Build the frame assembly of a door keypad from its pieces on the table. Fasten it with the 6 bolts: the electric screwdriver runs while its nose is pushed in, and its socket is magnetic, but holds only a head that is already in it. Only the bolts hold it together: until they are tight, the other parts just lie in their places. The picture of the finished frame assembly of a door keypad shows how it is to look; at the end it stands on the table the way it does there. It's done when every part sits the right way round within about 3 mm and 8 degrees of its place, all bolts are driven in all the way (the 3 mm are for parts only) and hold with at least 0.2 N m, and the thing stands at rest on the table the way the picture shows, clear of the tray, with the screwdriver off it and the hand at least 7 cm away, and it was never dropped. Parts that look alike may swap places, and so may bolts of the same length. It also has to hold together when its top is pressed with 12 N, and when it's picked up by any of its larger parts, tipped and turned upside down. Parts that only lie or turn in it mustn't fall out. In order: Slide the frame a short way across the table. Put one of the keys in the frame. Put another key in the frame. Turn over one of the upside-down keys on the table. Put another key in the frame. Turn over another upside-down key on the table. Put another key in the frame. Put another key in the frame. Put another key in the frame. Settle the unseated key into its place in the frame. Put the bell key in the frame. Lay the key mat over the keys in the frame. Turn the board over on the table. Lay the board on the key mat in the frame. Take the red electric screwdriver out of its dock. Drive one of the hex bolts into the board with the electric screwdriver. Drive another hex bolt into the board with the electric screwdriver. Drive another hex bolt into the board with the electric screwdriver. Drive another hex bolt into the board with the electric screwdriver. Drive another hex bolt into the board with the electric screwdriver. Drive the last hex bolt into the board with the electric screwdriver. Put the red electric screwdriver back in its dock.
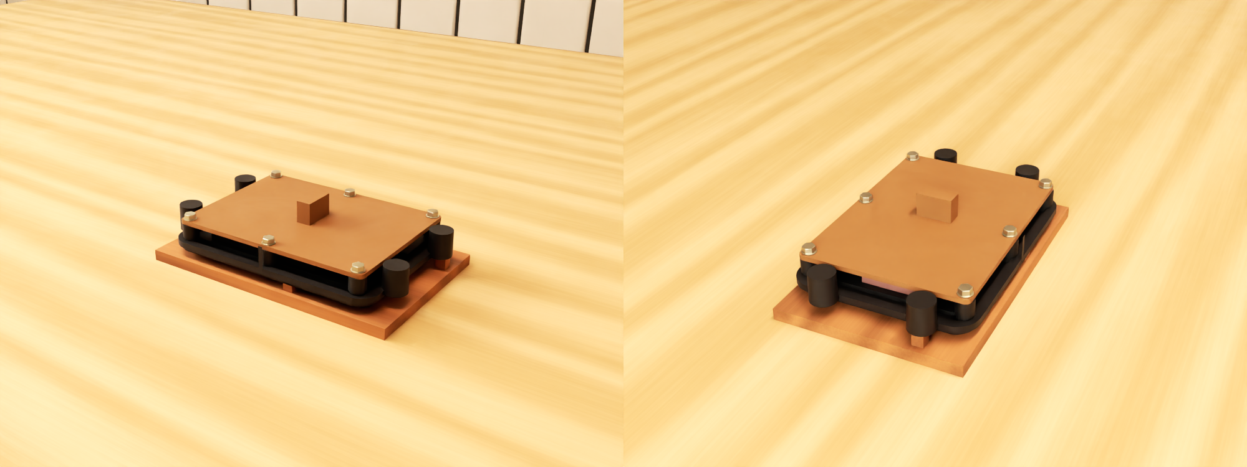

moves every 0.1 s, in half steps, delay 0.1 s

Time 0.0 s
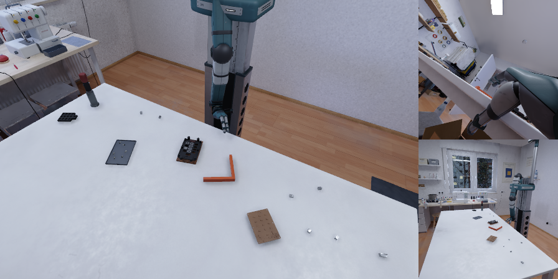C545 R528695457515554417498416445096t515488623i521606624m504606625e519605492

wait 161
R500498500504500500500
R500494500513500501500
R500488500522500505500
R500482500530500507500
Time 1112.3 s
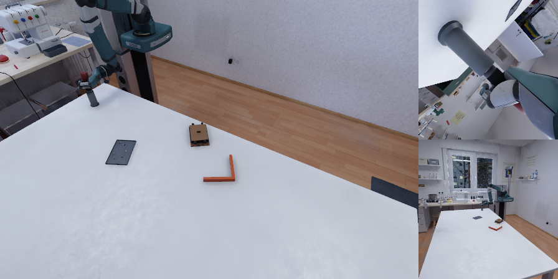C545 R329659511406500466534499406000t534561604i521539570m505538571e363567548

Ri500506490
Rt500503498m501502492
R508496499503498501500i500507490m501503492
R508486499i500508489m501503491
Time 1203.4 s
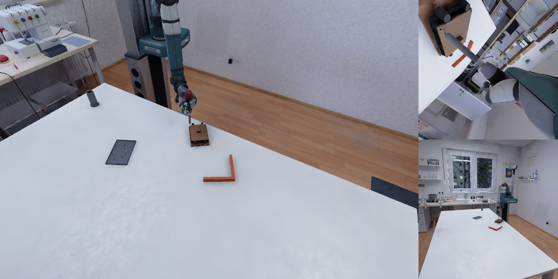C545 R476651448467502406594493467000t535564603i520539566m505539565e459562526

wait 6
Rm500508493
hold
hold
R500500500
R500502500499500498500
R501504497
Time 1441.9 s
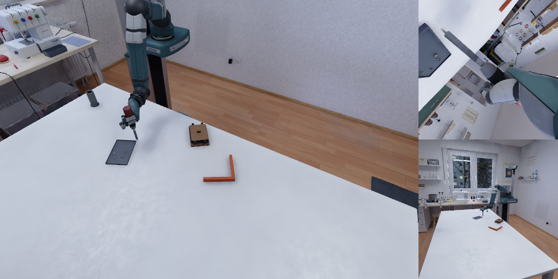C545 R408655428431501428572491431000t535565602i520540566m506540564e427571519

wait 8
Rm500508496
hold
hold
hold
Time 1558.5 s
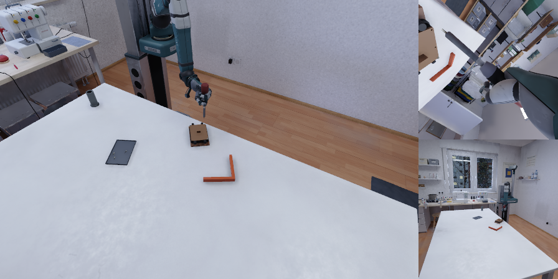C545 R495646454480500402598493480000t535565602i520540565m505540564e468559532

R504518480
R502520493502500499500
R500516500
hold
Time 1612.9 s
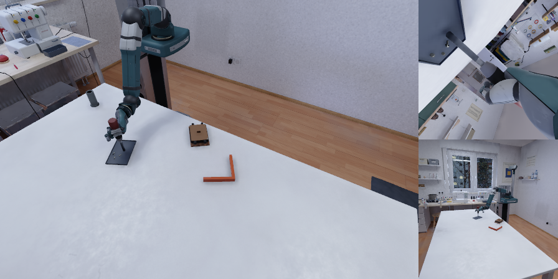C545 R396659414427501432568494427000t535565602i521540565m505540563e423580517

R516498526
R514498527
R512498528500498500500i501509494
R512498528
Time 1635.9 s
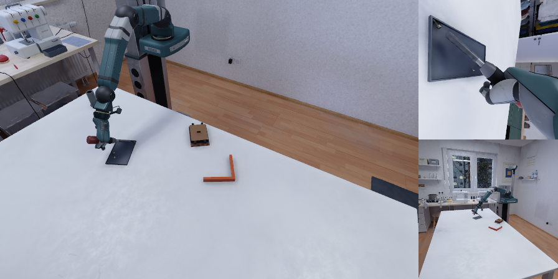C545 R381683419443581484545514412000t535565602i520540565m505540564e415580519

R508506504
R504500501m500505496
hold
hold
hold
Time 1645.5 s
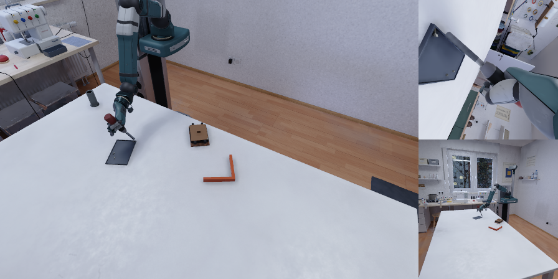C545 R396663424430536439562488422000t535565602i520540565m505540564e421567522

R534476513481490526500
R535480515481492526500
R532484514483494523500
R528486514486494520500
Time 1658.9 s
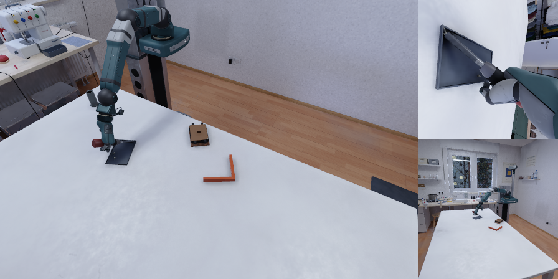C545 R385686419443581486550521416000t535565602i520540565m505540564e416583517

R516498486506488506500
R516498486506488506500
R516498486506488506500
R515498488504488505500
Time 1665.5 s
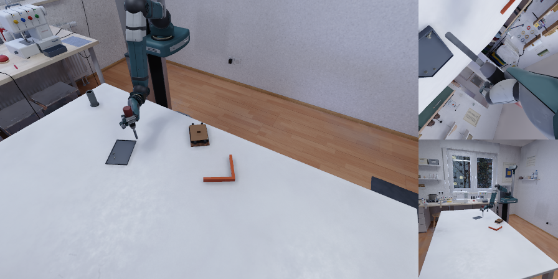C545 R408655428431503428572494431000t535565602i520540564m505540563e427569520

hold
Ri501509494m501505497
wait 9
Rm500505496
hold
hold
R492500501500502500500i502509494
R476504498498504501500
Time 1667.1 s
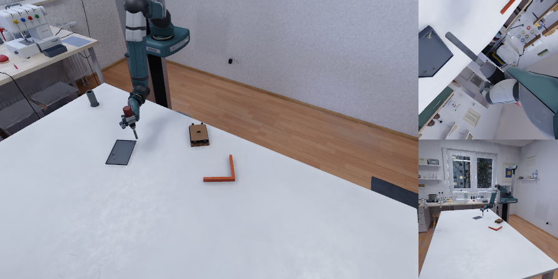C545 R408655428431503428572494431000t535565602i520540564m506540564e427569520

R465506497497506499500
R465508495497506499500
R472512497500504500500
R485518499i501509494
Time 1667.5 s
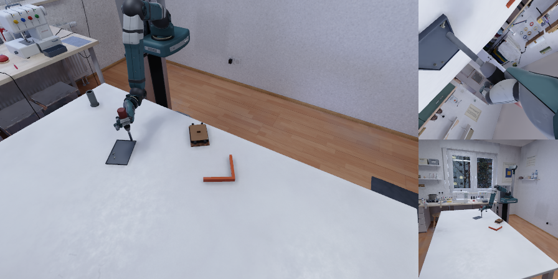C545 R401657428428501431569493428000t535565602i521540565m506540563e424572519

R496520499m499505497
R498518501
R501512502
R501512502i501509494
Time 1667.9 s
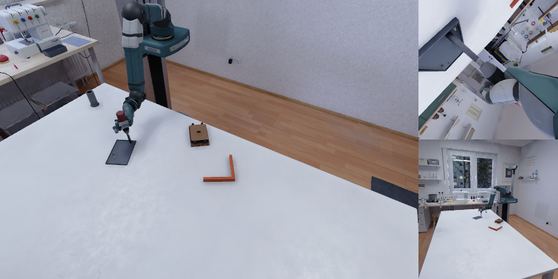C545 R400661427428501431569493428000t535565602i521540565m505540564e423576518

R501510502
Rm501505497
R501502502501500502500
R503492501
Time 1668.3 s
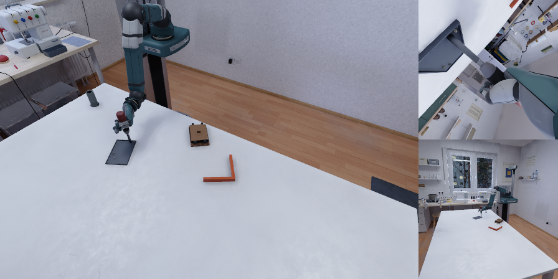C545 R400661428428502431569493428000t535565602i520540565m505540564e423576518

R502486499502500499500
R497480499501500497500m500505496
R490484495506502492500
R480500490512504485500
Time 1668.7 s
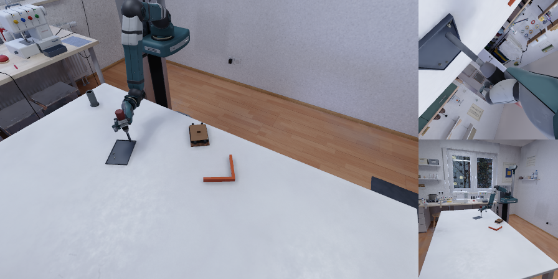C545 R399658427427504431568493427000t535565602i520540565m505540564e423573519

R471510485517506477500
R469514483520508472500
R468516488519508470500
R469518490519510470500
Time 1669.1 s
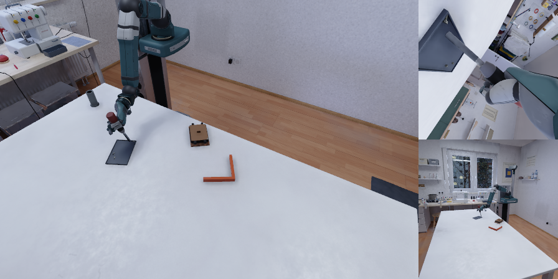C545 R393662424427525437563491423000t535565602i520540565m505540564e421570521

R471522491519510470500
R473522495519512470500
R473524497519512470500
R476526498519514470500
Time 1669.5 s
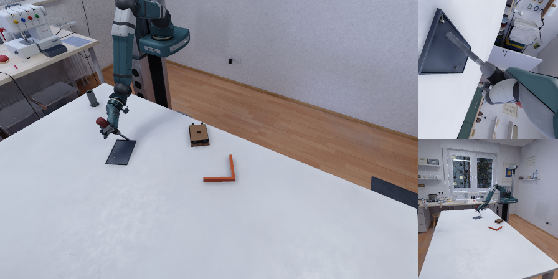C545 R386668423430549448554489417000t535565602i520540565m505540564e418569522

R477528502519514470500
R478528503518514473500
R481528507518516473500i501509493
R484528508518516473500
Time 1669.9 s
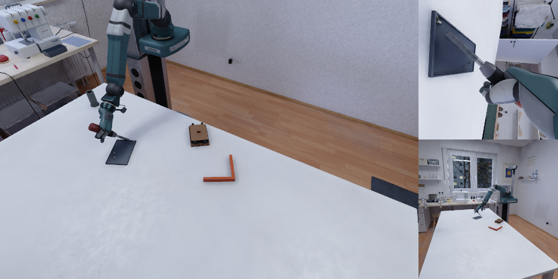C545 R381675424437569463543491410000t535565602i520540565m505540564e415571522

R486528509517516475500m501505496
R489524510514514480500
R497518510510510486500
R509516507506504492500
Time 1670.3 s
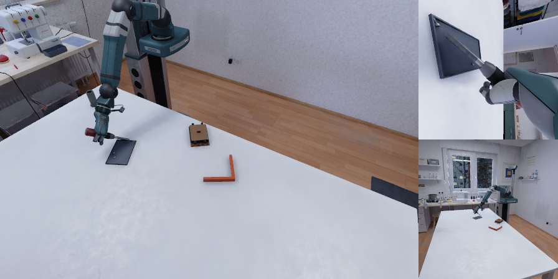C545 R378682426446582478531495405000t535565602i520540564m506540563e412573522

R512514504502502495500
hold
hold
Rm500505496
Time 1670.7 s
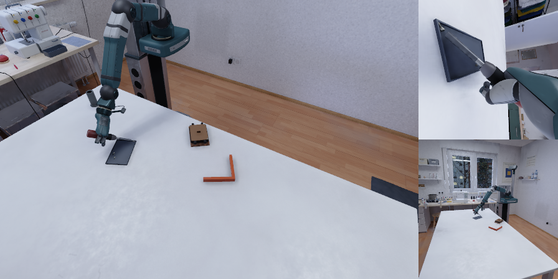C545 R379685427449584481530496405000t535565602i520540564m506540563e412575521

hold
hold
Ri501509494
hold
Rm500505497
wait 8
Ri502509494
Rm500505496
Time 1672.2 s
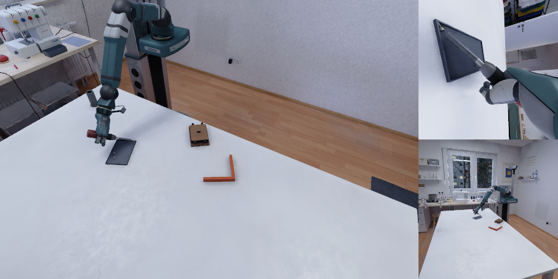C545 R379685427449583480530496405000t535565602i520540565m505540564e412575521

hold
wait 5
Ri501509493
hold
hold
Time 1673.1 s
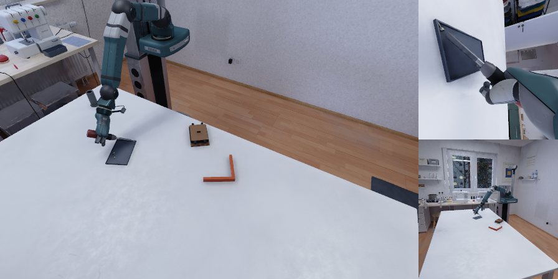C545 R379685427449583480530496405000t535565602i521540565m505540564e412575521

hold
Ri501509494
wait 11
R504500501
R509504501504500499500
R511506500508498497500
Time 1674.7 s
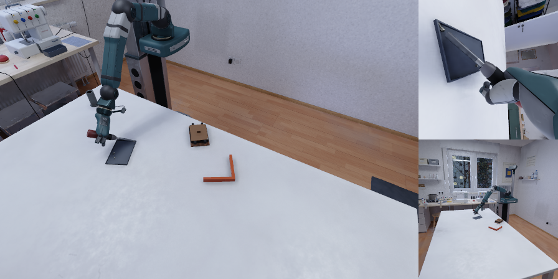C545 R379685427449584481530496405000t535565602i520540565m505540564e412575521

R508502499
R506500500
R507500502
R507500502
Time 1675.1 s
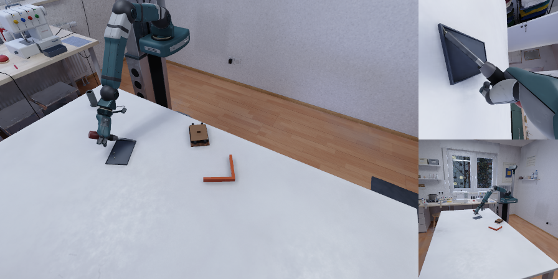C545 R380686428449585483531499405000t535565602i520540565m505540564e413575521

R504502501i500509493
hold
R505504502
hold
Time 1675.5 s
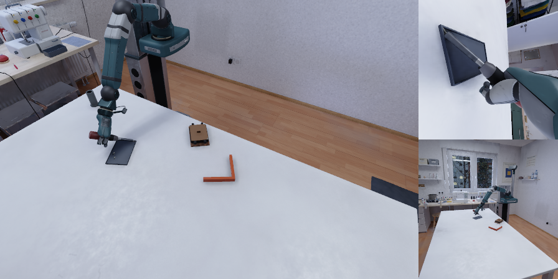C545 R381686428450585483530499405000t535565602i519540564m505540564e413575521

hold
R503502501503498501500i502509494
R505502496505494502500
R507502491510490505500
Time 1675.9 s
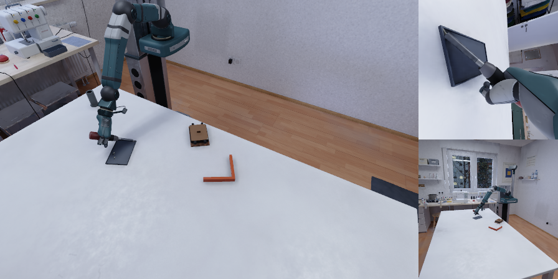C545 R381687427450585484531500405000t535565602i520540564m505540564e413576520

R508500487511488507500
R509500488510488505500
R511498488510488505500
R511498488510488505500
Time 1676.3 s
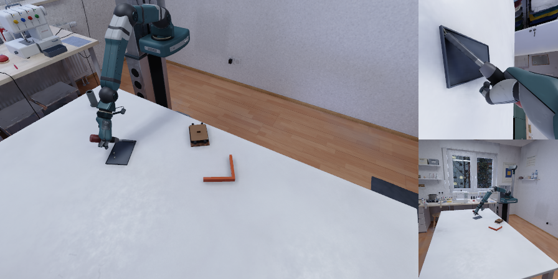C545 R382686424448584486538508408000t535565602i520540565m505540564e414578519

R512498485508488506500
R512498485508488506500
R514498485508486506500
R514498485508486506500
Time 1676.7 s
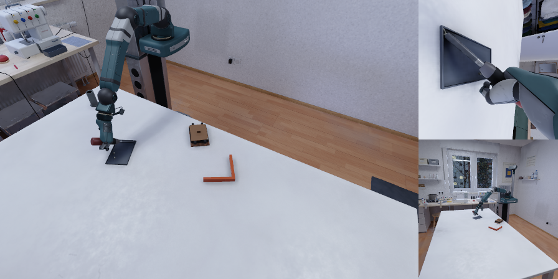C545 R384686421445583487545516412000t535565602i520540565m505540564e415581518

R514498487506488506500
R512498487506488506500m501505497
R514498487506488506500
R514498487506488506500
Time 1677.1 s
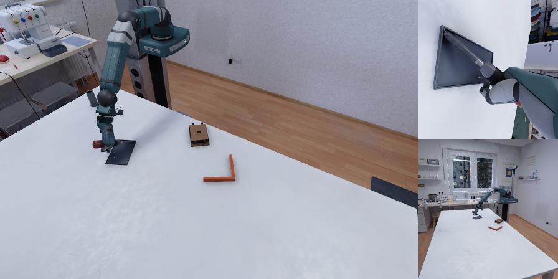C545 R386686417442581487552523418000t535565602i520540565m506540564e417584517

R514498487506486506500
R514496487505486507500
R514498487504488505500
R514498487504488505500m500505496
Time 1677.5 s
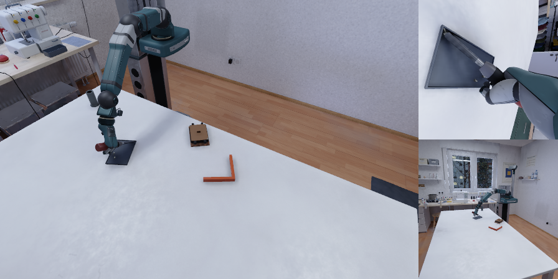C545 R389685414440578484558530425000t535565602i520540565m506540564e418588516

R514498487504486505500
R513498489502488506500i502509494
R509498495
R504496499500498500500
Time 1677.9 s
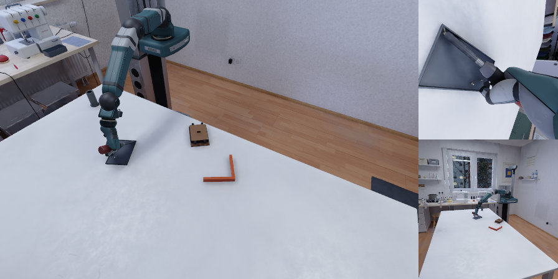C545 R392685411438576481563534431000t535565602i520540565m506540564e420591515

R501496502
R501494502
R503494501
R503494501
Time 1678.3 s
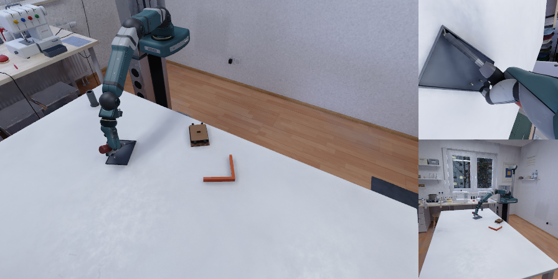C545 R392685411438576481564535431000t535565602i521540565m506540564e420591515

R503494501
R502494499
R502494499
R499494498m500505496
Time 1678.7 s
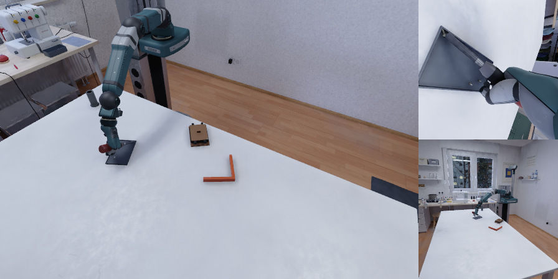C545 R392684411438576481564535431000t535565602i521540565m506540564e420590515

R499494496
R499494496i501509493
R498492494
R500486494
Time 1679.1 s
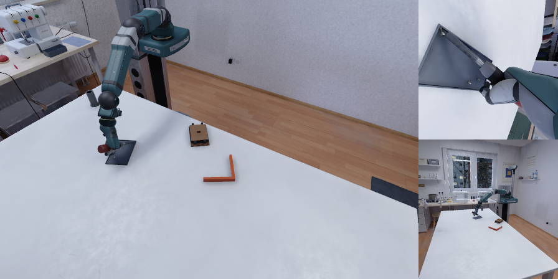C545 R391683411438576481563535431000t535565602i521540565m506540564e420591515

R503480497496500499500
R507474502489498504500i501509493
R513470506481494507500
R520468510475492509500
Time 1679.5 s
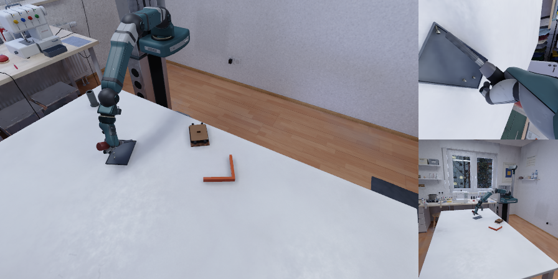C545 R392679410436573475564532430000t535565602i520540564m506540563e420587516

R522466514472490510500
R522464516469490513500
R523466517469492513500
R524470521468492511500
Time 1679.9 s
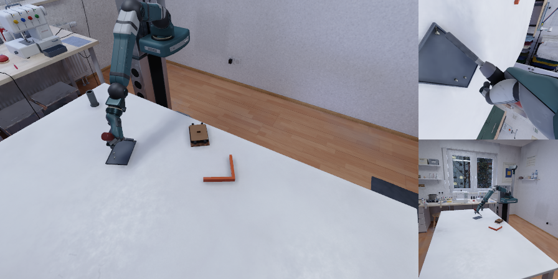C545 R396671412433559456566522428000t535565602i520540564m505540563e422574519

R523470524469492513500
R522468526469492513500
R523470528469494513500
R523474530469494513500
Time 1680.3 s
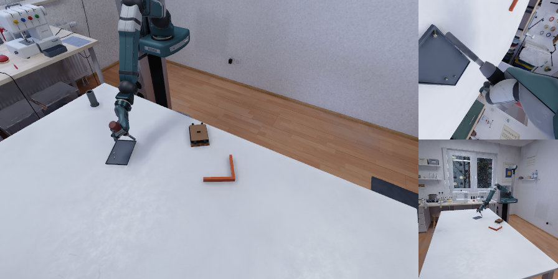C545 R401663417431540440569511428000t535565602i520540564m505540563e425567521

R521478531469494513500i500509494
R519480531469496513500
R517482532470496512500i501509494
R517486530474496511500m500505497
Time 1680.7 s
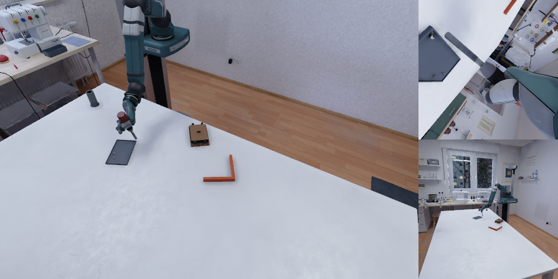C545 R406658424430518430571501429000t535565602i520540564m505540563e426566521

R512492523480498509500
R508494516485498505500
R503496509492500503500
hold
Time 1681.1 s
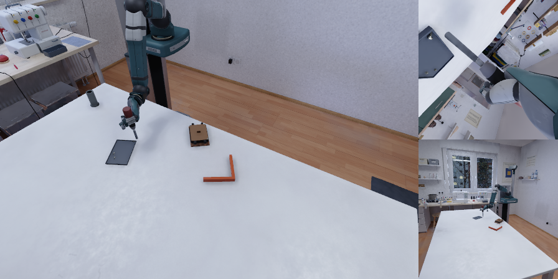C545 R408656428431504428572495431000t535565602i520540564m505540564e427569520

R500500500500500500500
hold
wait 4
Ri502509494
hold
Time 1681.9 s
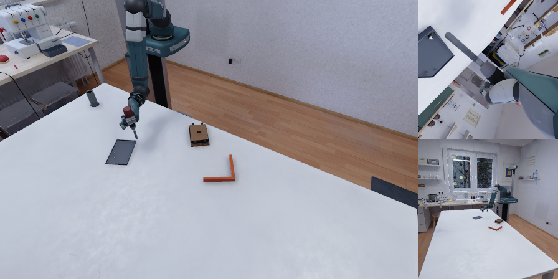C545 R408656428431503428572495431000t535565602i520540564m505540564e427570520

hold
hold
hold
hold
Rm500505496
hold
Ri501509494
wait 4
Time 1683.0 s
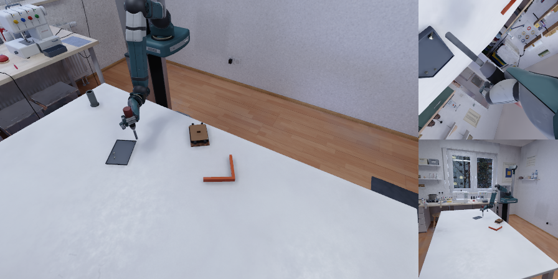C545 R408656428431503428572495431000t535565602i520540565m506540564e427570520

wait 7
Ri501509494m501505497
hold
hold
hold
hold
hold
hold
R491500499m500505496
R478502497497504499500
R468502494497506499500
R466504493497506499500
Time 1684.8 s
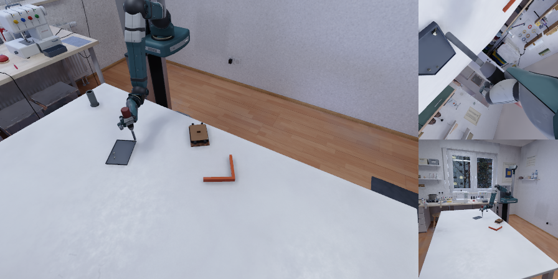C545 R405656427430502429571494430000t535565602i520540565m506540564e426570519

R473510495498504501500
R484516497498502501500
R494518500
R498516501
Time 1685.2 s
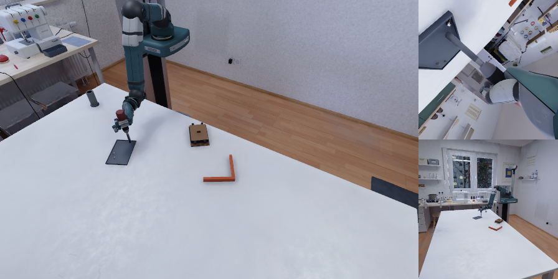C545 R400659426428501431569493428000t535565602i520540565m506540564e424574518

R498512501m499505496
R500510500
R501510502
R501508502
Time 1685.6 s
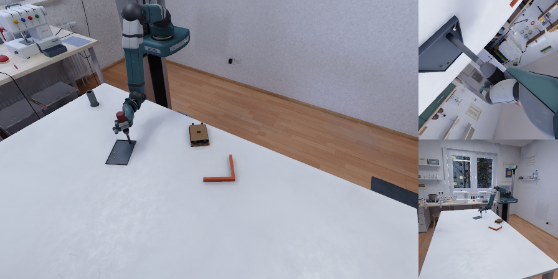C545 R400661426428501431569493428000t535565602i520540565m505540564e423577518

R501502502
R500492500m501505497
R498486501502500499500
R497478499504500499500
